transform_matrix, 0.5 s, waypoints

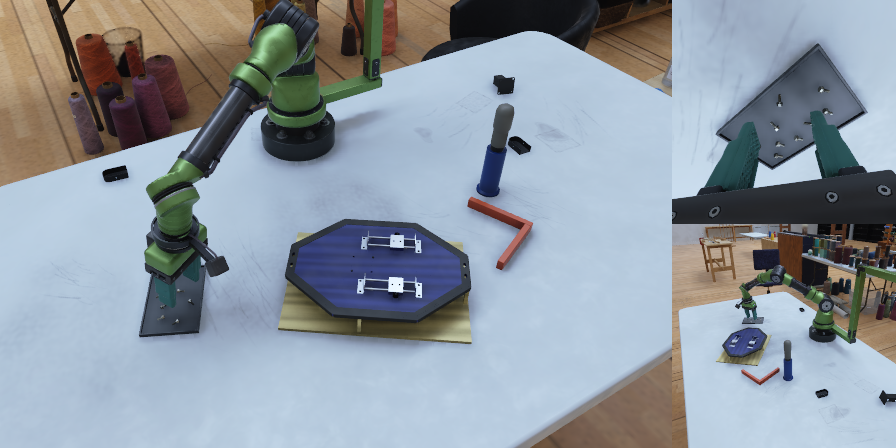R 333 -390 42, -15 -11 -98, 56 -83 0, 52. Camera 1015 -469 768, -64 36 -68, 49 87 -1
matrix: 0.816 0.558 -0.151 0.333 0.548 -0.830 -0.106 -0.390 -0.185 0.003 -0.983 0.042; gripper: 0.052

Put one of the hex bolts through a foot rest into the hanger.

matrix: 0.816 0.557 -0.154 0.333 0.547 -0.830 -0.104 -0.390 -0.186 0.001 -0.983 0.041; gripper: 0.013
